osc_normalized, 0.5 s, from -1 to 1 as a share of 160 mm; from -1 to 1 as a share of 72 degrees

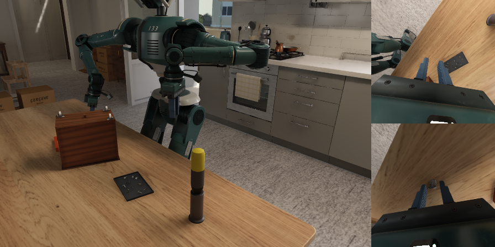R 305 -286 45, 15 -19 -97, 52 85 -8, 32. L 279 381 231, 0 0 -100, 89 46 0, 24. Base. Camera 895 1104 577, -63 -68 -38, -73 68 1

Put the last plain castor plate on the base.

[0.005, -0.002, -0.023, 0.000, 0.000, 0.000, 0.41, 0.000, 0.000, 0.000, 0.000, 0.000, 0.000, 0.56, 0.000, 0.000, 0.000]
